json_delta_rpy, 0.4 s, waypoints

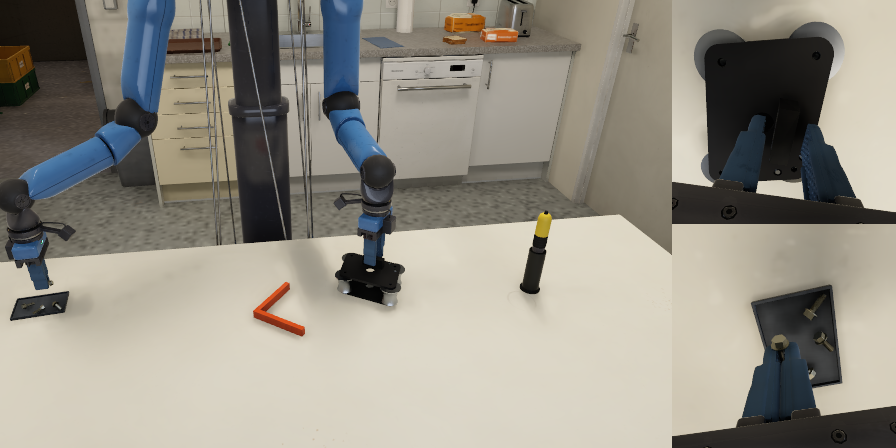R 345 -532 56, 0 -1 -100, 100 9 0, 5. L 384 245 81, 0 0 -100, -80 60 0, 34. Base. Camera 1479 -25 802, -86 14 -49, 16 99 1

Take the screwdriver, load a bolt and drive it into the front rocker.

{"right": {"grip": 0.00}, "left": {"position": {"x": 7.1, "y": 36.2, "z": 61.1}, "rotation": {"roll": 0.2, "pitch": -0.1, "yaw": -2.2}, "grip": 0.61}}
